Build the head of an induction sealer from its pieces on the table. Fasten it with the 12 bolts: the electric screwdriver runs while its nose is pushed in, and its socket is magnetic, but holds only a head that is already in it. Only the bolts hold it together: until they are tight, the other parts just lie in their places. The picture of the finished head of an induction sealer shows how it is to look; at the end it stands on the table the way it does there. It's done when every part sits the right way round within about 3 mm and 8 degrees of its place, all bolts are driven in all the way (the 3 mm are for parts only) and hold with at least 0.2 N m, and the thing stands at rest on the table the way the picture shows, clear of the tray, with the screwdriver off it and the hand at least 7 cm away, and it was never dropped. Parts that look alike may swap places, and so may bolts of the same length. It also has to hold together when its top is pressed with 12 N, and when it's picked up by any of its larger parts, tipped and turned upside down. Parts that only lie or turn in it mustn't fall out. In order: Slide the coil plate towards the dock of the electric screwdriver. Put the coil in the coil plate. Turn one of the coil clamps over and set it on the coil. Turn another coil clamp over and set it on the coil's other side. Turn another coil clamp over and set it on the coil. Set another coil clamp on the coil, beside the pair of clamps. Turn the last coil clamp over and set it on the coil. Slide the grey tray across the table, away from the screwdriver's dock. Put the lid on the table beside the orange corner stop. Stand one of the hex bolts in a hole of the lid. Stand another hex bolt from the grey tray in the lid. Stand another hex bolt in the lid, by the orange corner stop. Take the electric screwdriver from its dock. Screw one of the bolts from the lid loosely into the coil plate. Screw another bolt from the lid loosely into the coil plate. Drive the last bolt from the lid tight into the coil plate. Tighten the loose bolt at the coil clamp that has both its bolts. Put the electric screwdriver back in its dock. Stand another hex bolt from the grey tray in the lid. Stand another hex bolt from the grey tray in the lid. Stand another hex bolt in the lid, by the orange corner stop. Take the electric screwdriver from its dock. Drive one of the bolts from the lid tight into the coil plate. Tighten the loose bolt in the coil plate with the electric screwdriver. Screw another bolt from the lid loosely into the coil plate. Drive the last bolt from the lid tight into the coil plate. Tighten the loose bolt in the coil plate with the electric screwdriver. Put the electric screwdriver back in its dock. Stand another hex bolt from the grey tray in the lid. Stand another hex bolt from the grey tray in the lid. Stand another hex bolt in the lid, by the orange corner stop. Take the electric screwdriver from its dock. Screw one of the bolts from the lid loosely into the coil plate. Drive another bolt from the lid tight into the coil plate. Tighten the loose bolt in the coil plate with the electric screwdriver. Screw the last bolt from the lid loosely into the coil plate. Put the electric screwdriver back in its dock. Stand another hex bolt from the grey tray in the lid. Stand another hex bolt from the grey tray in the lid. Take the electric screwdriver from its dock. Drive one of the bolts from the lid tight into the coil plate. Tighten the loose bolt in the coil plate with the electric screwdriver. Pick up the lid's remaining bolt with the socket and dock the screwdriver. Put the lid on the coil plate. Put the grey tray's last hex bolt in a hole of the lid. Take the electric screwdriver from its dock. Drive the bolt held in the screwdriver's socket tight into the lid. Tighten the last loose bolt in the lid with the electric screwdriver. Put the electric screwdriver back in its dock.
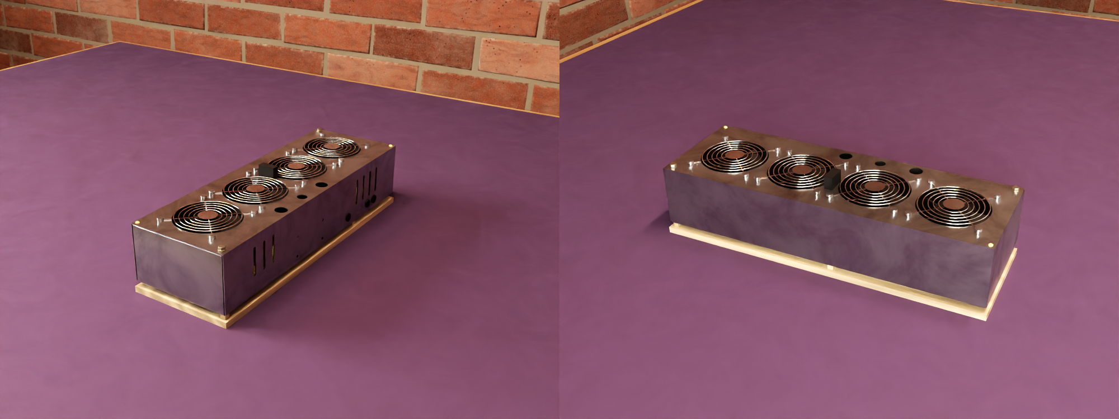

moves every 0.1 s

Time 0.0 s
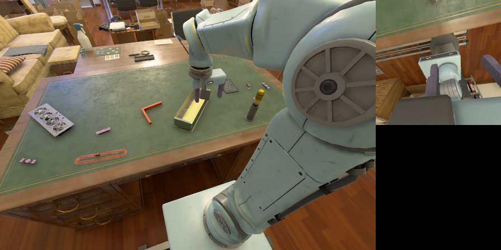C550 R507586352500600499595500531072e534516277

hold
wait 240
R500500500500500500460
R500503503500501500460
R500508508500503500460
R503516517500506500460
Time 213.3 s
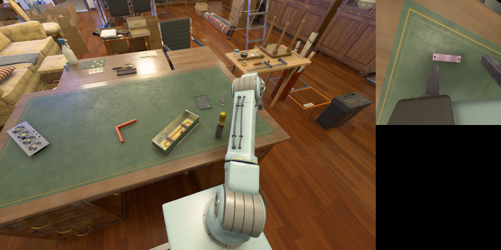C550 R601675414518591464440482422072e554589371

R505496502500515489500e502507502
R505497502500513490500
R504497501500512491500e501505501
R503497501500510492500
R504498501501508494500
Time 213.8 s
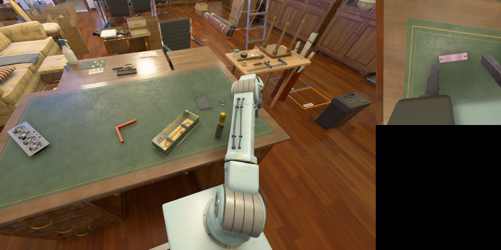C550 R604673415526587458419496441072e554593372

R502499501501506495500e502502500
R501498500500504497500
R501499500500502498500
hold
R500500500
hold
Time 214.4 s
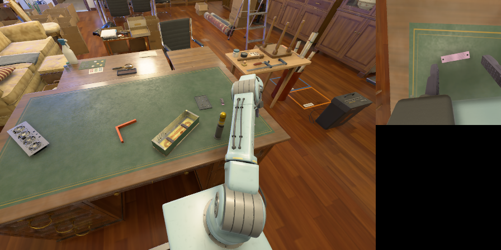C550 R605672415528586457416500445072e554593372

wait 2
R500504499
R500509499
R500513499
R499514499500499501500
R499514499
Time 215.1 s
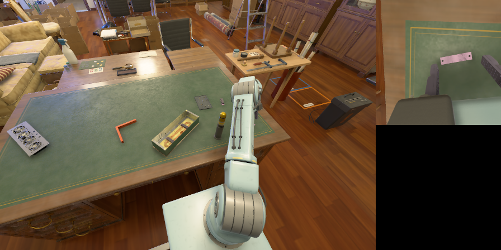C550 R605676414528586457416500445072e555596373

R500513500
R500508500
hold
hold
hold
hold
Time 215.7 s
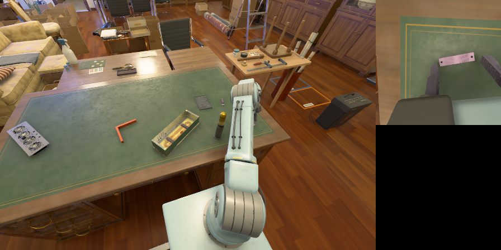C550 R604681414527586457417499445072e555598373

R500500500
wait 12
R500501500
R502506499497500504500
R503511499495500507500
R503512500497500505500
R501509501
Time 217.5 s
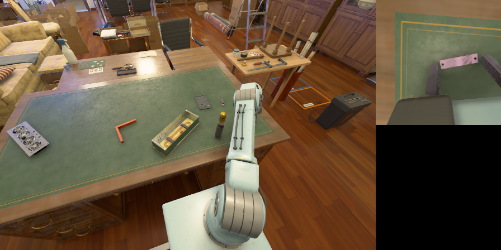C550 R605685414521586454417491445072e559605373

R500505500
R500504499
R499502499
R498501499
R497501499
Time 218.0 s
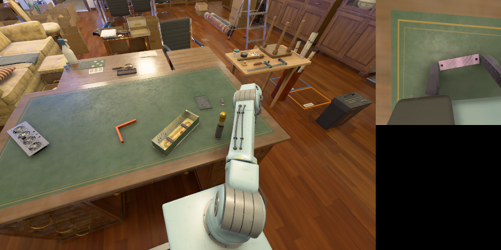C550 R605686414521586454417491445072e559605373

R497501499500500499500
R498502499501500498500
R499502499502500497500
R499502499503500496500
R500502499503500496500
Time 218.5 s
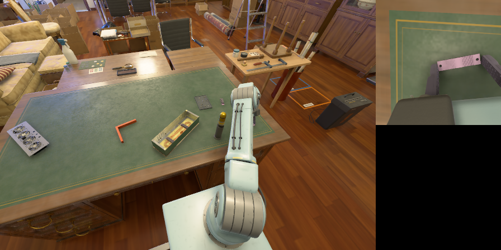C550 R604687413526586457417497445072e556603374

hold
R500501500501500499500
R500501500500500499490
hold
R500500500500500500500
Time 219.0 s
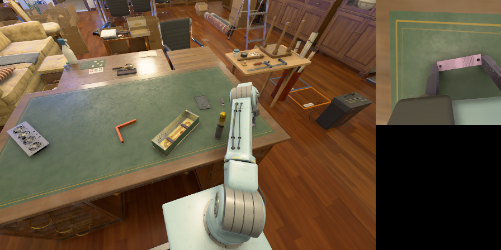C550 R604688413528586457417499445069e555602374

hold
hold
R500500500500500500490
hold
hold
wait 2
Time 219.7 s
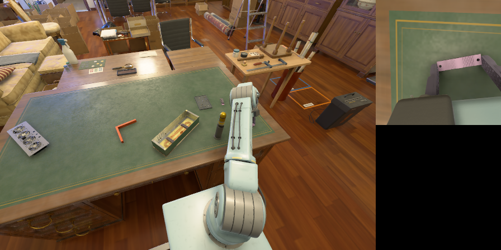C550 R604688413528586458417499444069e555602374

R500500500501499501500
R500499500505497504500
R499497501510496507500
R499497501515494511500
R498497502518492514500
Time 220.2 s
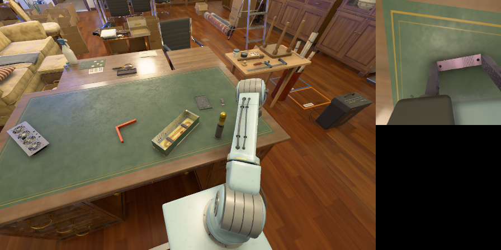C550 R604687413519595475422499438069e558592371

R498497502520491516500
R497498502521491519500e548471471
R497499501522490522500
R498499502522489523500
R498499502521489524500
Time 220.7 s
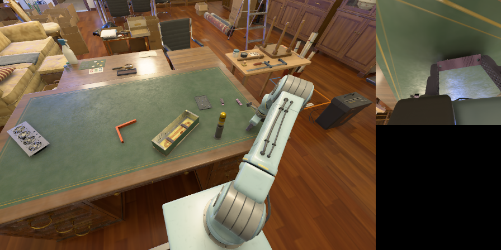C550 R602687414482597514435499424069e584580355

R498499502520489525500
R498499502519489525500
R499500502518490525500
R499501502516491524500
R498502502513491521500
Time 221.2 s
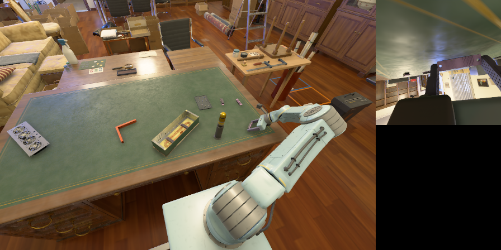C550 R600686416438571534451499413069e611597338

R498503501510492518500e517545488
R498504501508495515514
R500503500504497509500
R499502500501499503500
hold
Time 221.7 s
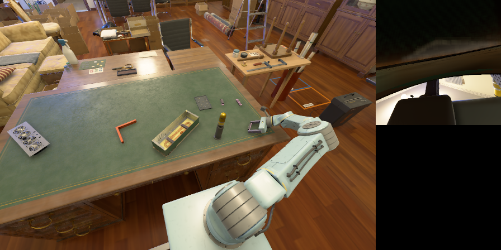C550 R600688416425556535457499410072e616613334

hold
hold
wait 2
R501498500500500499500
R502494499498500496500
R502493500494500488500
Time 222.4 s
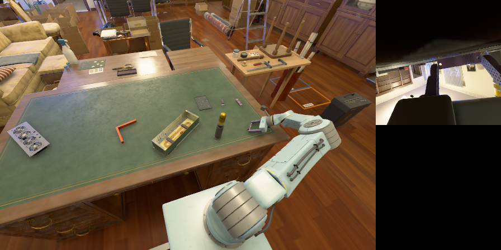C550 R601687416428560534457499410072e616611334

R500493501489500478500
R498493502485500470500
R499492501483500467500
R498494501483500467500
R497496501484500467500
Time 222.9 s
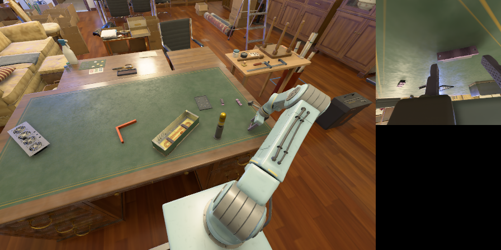C550 R600684416473595512457499410072e596585349

R496498501484500467488e437479535
R495501501484500468500
R495503500484500468500
R493502501483500468500
R494501500484500469500
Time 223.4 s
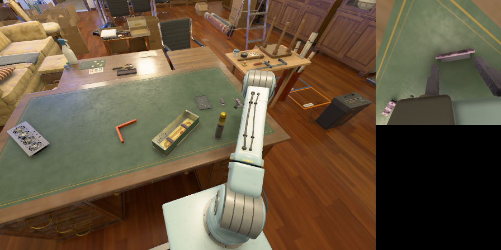C550 R598683416531594484457499410060e560581367

R496500500488500474500
R497500500491500481500
R499500500495501490500e484513506
hold
hold
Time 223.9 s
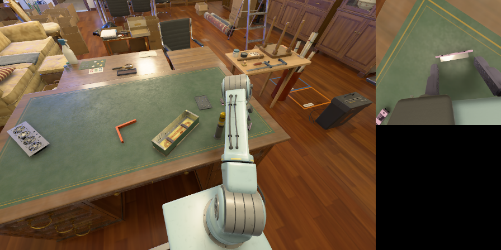C550 R597683416551582474456499410060e543589373

hold
hold
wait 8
R500502499
R501507499
R503512498
